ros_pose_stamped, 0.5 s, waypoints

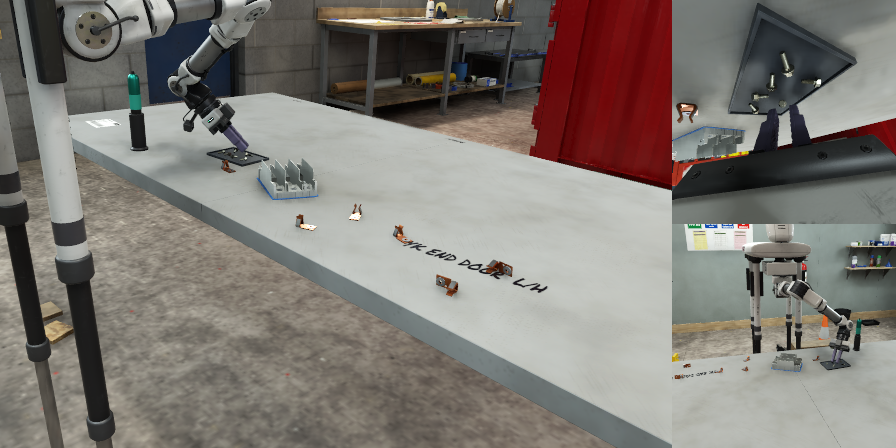R 712 193 793, 48 -48 -74, 71 71 0, 17. Base. Camera -193 -1081 1210, 65 65 -38, 72 -70 4
pose: {position: {x: 0.7123, y: 0.1928, z: 0.7932}, orientation: {x: 0.356, y: 0.862, z: -0.139, w: 0.334}}
gripper: {position: 0.0166}
base: {forward: 0.0000, left: 0.0000, turn_left: 0.000}

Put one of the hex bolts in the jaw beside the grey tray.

pose: {position: {x: 0.7186, y: 0.1846, z: 0.7799}, orientation: {x: 0.342, y: 0.869, z: -0.129, w: 0.333}}
base: {forward: 0.0000, left: -0.0001, turn_left: 0.000}
